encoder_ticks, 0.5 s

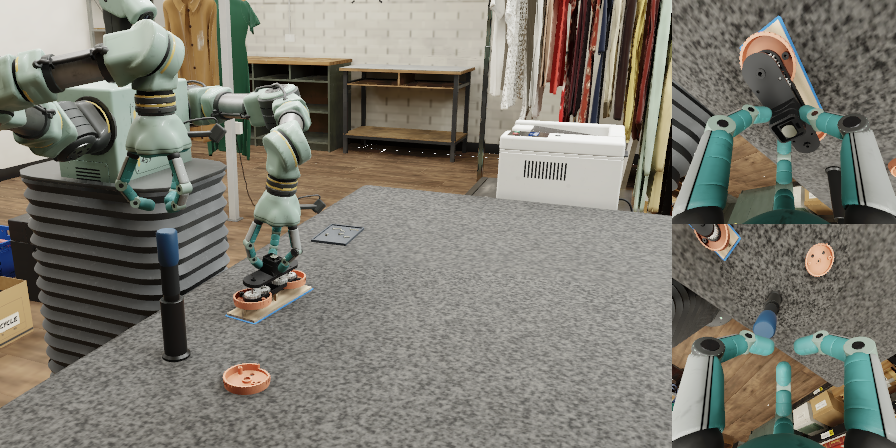R joints 130 63 -115 92 -117 127 -118, 450 -437 270, 0 0 -100, 17 -99 0, 25, tips 0 -21 133, 18 10 133, -18 10 132. L joints 96 -16 -105 53 -98 104 25, 478 -150 90, -19 2 -98, 97 -14 -19, 35, tips 0 28 147, 21 -12 146, -22 -12 147. Torso joints 269. Base. Camera 1090 -1254 555, -37 88 -30, 92 39 0
3532,2769,744,3099,713,3488,709,25,0,-21,133,18,10,133,-18,10,132,3144,1869,854,2654,931,3226,2335,35,0,28,147,21,-12,146,-22,-12,147,269,0,0,2048

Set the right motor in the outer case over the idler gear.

3532,2769,744,3099,713,3488,708,25,0,-20,133,18,10,133,-18,10,132,3142,1870,853,2657,930,3224,2337,21,0,20,144,12,-7,142,-11,-6,143,269,0,0,2048
